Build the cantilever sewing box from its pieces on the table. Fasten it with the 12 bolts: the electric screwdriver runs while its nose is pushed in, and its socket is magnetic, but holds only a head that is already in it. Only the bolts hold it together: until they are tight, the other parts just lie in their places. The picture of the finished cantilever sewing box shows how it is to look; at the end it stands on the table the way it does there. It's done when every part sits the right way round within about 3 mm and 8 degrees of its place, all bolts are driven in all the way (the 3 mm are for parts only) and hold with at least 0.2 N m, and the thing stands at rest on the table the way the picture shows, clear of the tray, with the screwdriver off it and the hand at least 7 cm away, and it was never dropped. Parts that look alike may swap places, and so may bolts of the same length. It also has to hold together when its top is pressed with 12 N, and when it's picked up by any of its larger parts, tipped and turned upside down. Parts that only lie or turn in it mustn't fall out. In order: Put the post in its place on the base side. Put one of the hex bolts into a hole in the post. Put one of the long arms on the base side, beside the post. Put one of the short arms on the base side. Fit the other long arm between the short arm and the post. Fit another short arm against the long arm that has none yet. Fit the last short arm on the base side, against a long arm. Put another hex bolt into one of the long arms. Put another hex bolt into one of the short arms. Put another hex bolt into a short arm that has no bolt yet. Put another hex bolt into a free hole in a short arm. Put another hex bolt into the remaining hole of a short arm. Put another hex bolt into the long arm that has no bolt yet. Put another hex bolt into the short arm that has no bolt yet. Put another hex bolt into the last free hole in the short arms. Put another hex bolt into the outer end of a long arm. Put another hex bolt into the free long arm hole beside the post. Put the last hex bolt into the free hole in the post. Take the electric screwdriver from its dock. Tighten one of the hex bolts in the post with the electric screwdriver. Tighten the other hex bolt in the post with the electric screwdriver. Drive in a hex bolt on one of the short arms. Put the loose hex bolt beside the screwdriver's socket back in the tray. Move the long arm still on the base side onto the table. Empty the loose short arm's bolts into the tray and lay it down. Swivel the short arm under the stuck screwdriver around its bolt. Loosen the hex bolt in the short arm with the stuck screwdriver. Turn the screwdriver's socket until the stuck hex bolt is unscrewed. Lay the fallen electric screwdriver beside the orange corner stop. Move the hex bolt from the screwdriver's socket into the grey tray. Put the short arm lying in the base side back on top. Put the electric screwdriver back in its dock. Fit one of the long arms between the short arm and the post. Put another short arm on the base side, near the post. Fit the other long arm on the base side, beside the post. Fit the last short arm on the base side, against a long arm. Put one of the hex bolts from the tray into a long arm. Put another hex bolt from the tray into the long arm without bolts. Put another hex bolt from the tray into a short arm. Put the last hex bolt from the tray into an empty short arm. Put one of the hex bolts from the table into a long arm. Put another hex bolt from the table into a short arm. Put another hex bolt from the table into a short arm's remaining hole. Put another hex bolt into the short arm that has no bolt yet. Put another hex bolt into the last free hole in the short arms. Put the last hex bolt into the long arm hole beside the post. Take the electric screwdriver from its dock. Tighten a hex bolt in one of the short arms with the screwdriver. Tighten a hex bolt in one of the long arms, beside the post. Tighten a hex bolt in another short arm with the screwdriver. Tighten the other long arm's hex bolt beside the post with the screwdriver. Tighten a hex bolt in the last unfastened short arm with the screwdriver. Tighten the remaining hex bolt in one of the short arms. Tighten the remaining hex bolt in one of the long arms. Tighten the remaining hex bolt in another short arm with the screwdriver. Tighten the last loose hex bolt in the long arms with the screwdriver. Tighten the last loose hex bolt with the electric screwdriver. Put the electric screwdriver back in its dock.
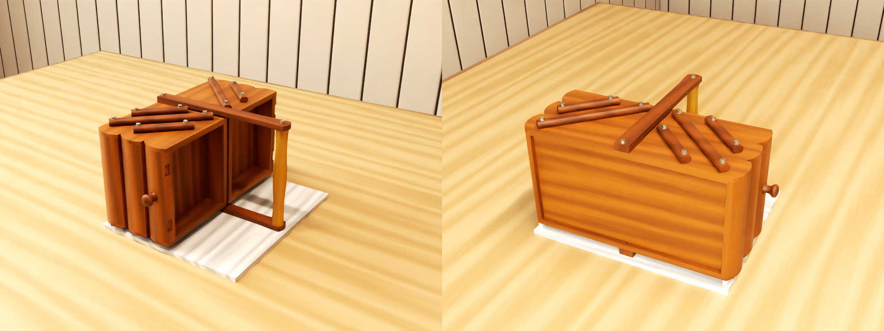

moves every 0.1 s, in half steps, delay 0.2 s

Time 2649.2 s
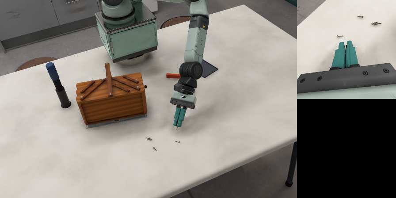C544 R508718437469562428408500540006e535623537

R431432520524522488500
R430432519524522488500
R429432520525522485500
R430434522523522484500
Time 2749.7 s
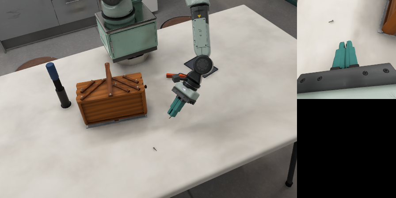C544 R504711446441574466450500586005e526611523

R472450523511560476500
R474448522508562473500
R477448519505562473500
R477446519502560473500
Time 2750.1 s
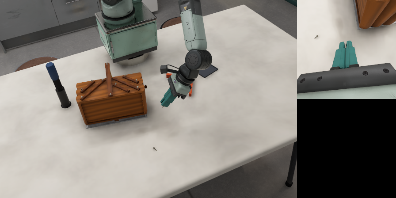C544 R498700451448585498493498600005e513599514

R477446519499560473500
R480450519495560474500
R477450516492562474500
R478458515491558476500e454446513
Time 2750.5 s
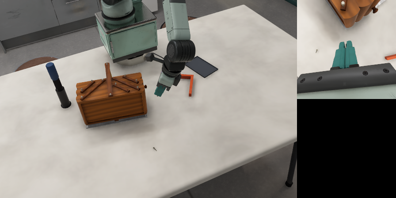C544 R493690454467593515532496595005e503589511

R478464512488558478500
R477470508484558480500
R476474506482560481500
R473480506481560482500
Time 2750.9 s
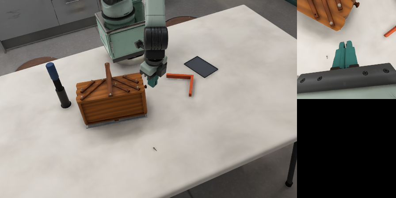C544 R488680457495599515573494568005e490574514

R473486506478558485500
R472490505475560488500
R472496505475558491500
R469498505475558493500e490474534
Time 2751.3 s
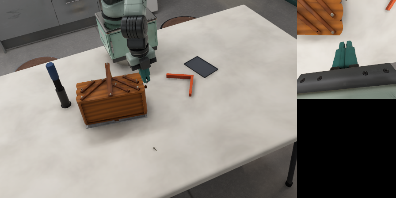C544 R482677458510599497595491529005e482564521

R467500503475558496500
R466502505473560501500
R464504506474558502500
R463508507474556505500
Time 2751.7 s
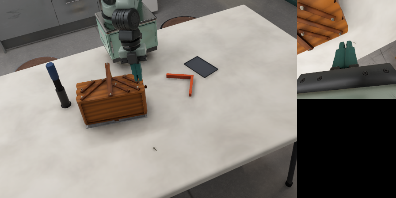C544 R475677459506596473599490487005e481559528

R466510507477554508500
R471514508481546509500
R476516506486536508500
R486520502491520505500
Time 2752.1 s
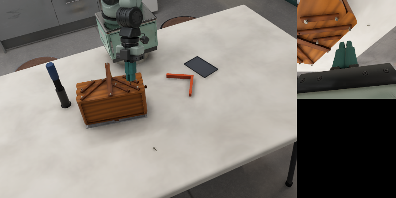C544 R467679461488590458586488450005e484559531

R496522501
R500514500
hold
hold
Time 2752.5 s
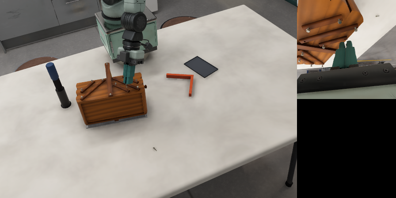C544 R465683461482588456582488443005e483561527

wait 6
R500502500
R500506500501500501500
R500510500
R500512500503500503500
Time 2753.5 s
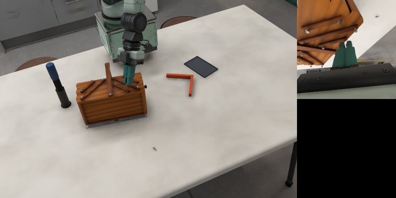C544 R465683461482588456582489443005e484561527

R499510499
R500508500
R499508501
R500506500
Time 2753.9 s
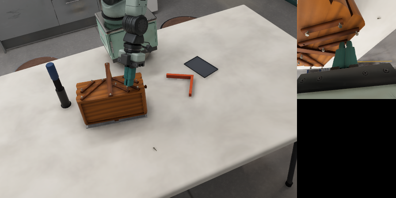C544 R465685461481588457582491443005e486563525

R500504500
R500504500
R500504500
R500504500
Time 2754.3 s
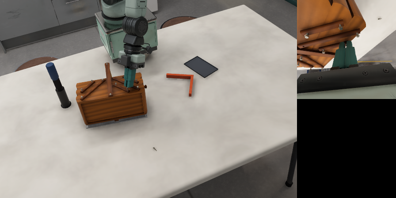C544 R465687461481588457582491443005e484563524

R500504500501500501500
R500504500
R500504500
R500504500
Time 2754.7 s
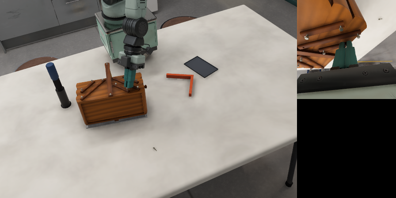C544 R465688461480588458582492443005e485564524

R500504500
R500504500
R500504500
R500506500
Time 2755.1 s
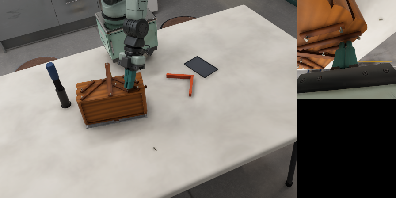C544 R465688461480588458582492443005e484564523

R500500500
hold
hold
hold
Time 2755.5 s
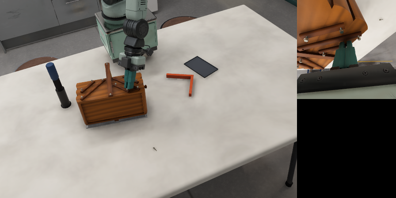C544 R465688461480588458582491443005e485564523

hold
hold
hold
hold
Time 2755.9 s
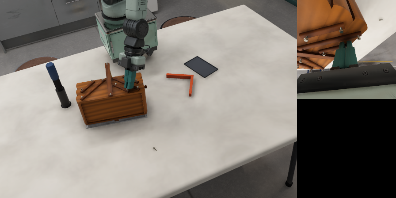C544 R465688461480588458582492443005e484564523

hold
R501502501499500501500
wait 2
R500502500500500500500
hold
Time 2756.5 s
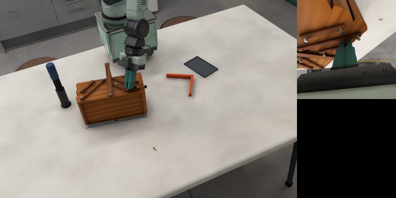C544 R465689461479588457582492443005e484564522

hold
hold
hold
hold
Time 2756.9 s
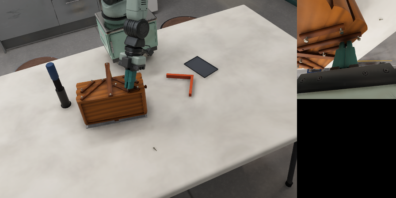C544 R465689461479588457582492443005e484564522

hold
R499502501500500497500
R499502501500500494500
hold
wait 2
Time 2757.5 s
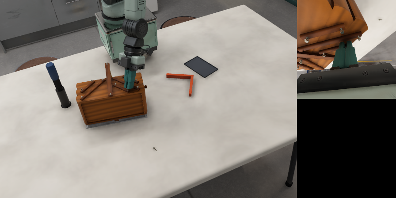C544 R465689461481588457582490443005e480563521

hold
hold
hold
hold
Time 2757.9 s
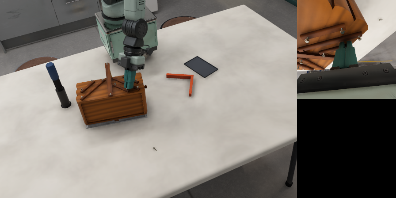C544 R465689461481588457582490443005e480563521

hold
R503502497503500503500
R503502497504500504500
hold
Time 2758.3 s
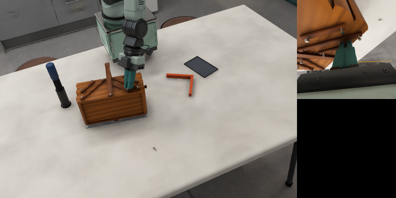C544 R465689461480588458582491443005e483564522

R501502499
hold
hold
hold
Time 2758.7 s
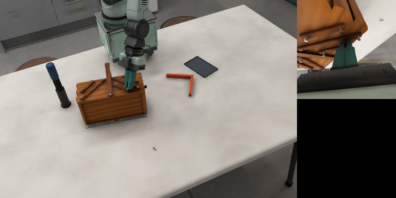C544 R465689461479588458582493443005e487565523

hold
hold
R501502499501500499500
R503502497504500499500
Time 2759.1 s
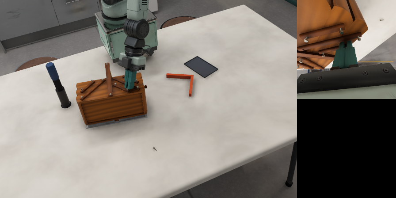C544 R465689461479588458582493443005e487565523

R502502496
R502502496501498499500
hold
hold
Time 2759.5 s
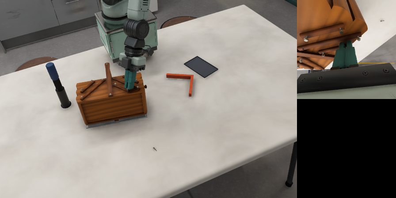C544 R465689461479589460582493443005e490566524

hold
hold
hold
hold
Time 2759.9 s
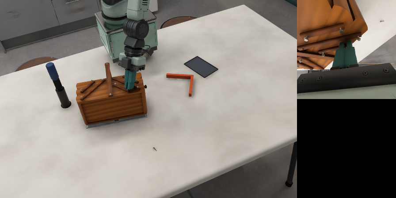C544 R465689461480589460582493443005e490566524

hold
hold
hold
hold
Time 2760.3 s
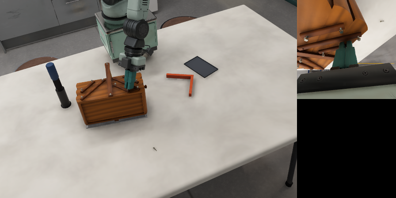C544 R465689461480589460582493443005e489566524

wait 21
R501502499
hold
hold
hold
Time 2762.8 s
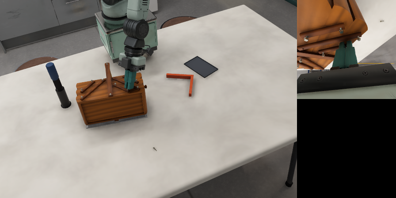C544 R465689461479589460582493443005e489566524

hold
hold
hold
hold
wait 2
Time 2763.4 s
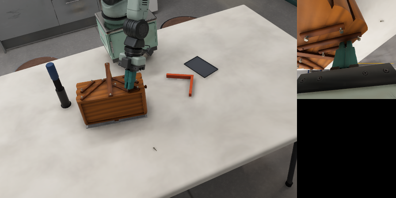C544 R465689461480589460582493443005e489566524

R501500499501500499514
R501500499501500499508
hold
hold
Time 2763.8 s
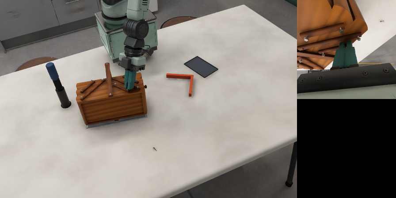C544 R466689461480590461582493443014e490566524

R500490500
R500474500
R509464483501486499500e508490523
R523462454509466497500e477486502
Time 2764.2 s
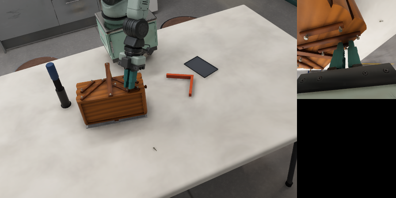C544 R466686461480590461582493443013e493566527

R531478433511450498521e463498472
R535506426514440498500
R538534426516438499500
R536556428514440500500
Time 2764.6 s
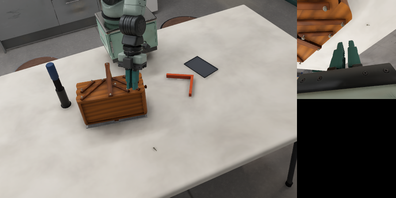C544 R472682448495593464596495474013e486566522

R535570432513442502500
R532574435511444503500
R532576437511446503500
R530578439510448505500
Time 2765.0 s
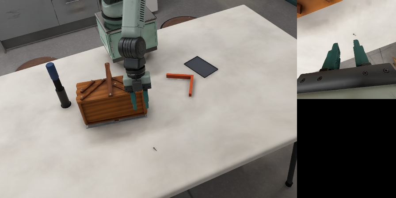C544 R480696433506596474599498517034e482580504

R529576443508452506500
R524574447508456506500
R521568453507460504500
R515558461504468504500
